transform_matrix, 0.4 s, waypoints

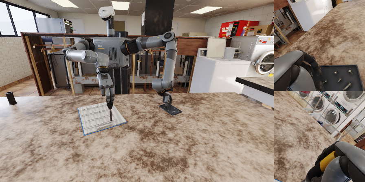R 594 235 945, 2 4 -100, 82 57 4, 26, tips 17 27 123, 26 70 124, 6 70 124, -14 42 56. L 276 552 781, 13 23 -97, 96 -26 6, 1, tips 17 -34 107, 25 -59 109, 6 -44 75, -13 -40 67. Base. Camera 1150 526 1245, -90 -23 -38, -26 97 2
right matrix: -0.569 0.822 0.022 0.594 0.822 0.568 0.041 0.235 0.021 0.042 -0.999 0.945; gripper: 0.026; thumb: 0.017 0.027 0.123; index: 0.026 0.070 0.124; middle: 0.006 0.070 0.124; ring: -0.014 0.042 0.056
left matrix: 0.239 0.963 0.125 0.276 0.938 -0.263 0.227 0.552 0.252 0.063 -0.966 0.781; gripper: 0.001; thumb: 0.017 -0.034 0.107; index: 0.025 -0.059 0.109; middle: 0.006 -0.044 0.075; ring: -0.013 -0.040 0.067
base: 0.000 0.000 0.000

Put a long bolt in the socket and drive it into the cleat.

right matrix: -0.570 0.822 0.023 0.594 0.822 0.568 0.041 0.234 0.021 0.043 -0.999 0.946; gripper: 0.011; thumb: 0.021 0.061 0.109; index: 0.026 0.054 0.120; middle: 0.005 0.052 0.117; ring: -0.013 0.042 0.056
left matrix: 0.239 0.963 0.126 0.275 0.937 -0.263 0.228 0.552 0.253 0.063 -0.965 0.782; gripper: 0.002; thumb: 0.017 -0.034 0.108; index: 0.025 -0.060 0.109; ring: -0.013 -0.040 0.066
